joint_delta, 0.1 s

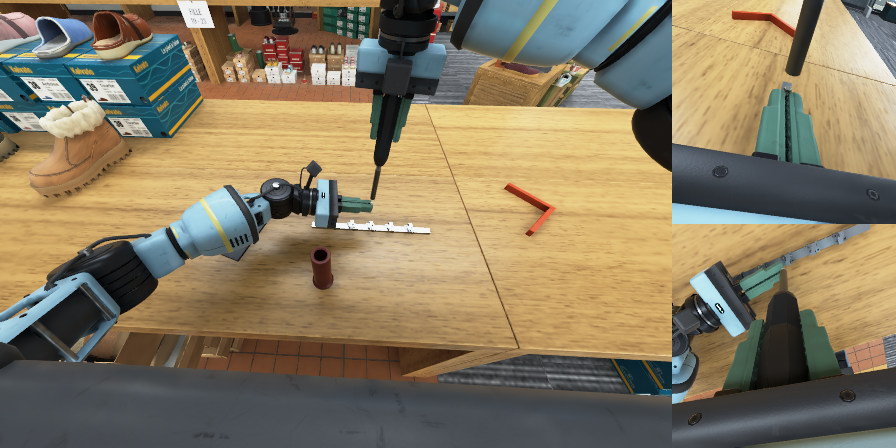R joints 134 14 -85 70 -78 102 68, 572 -64 1038, -2 1 -100, -17 -99 -1, 27. L joints 85 24 -71 77 -38 38 -87, 571 -52 847, 7 -99 -14, -100 -7 1, 2. Torso joints 364. Base. Camera 204 4 1256, 60 3 -80, 5 -100 0

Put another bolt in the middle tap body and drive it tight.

R493504498509496493503473 L500500500501500500500499 B500500500
